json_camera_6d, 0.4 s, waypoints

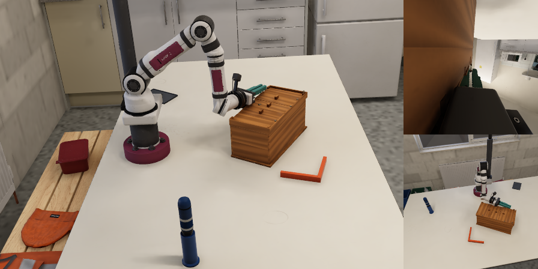R 226 -177 1922, 65 -33 69, -76 -29 58, 6. Camera 975, -8 -87 -49
{"arm": {"position": [0.226, -0.177, 1.922], "rotation": [-0.007, 0.899, 0.439, -0.762, -0.289, 0.580], "gripper": 0.006}}

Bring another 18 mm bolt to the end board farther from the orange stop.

{"arm": {"position": [0.227, -0.174, 1.924], "rotation": [-0.006, 0.899, 0.438, -0.767, -0.285, 0.574], "gripper": 0.021}}
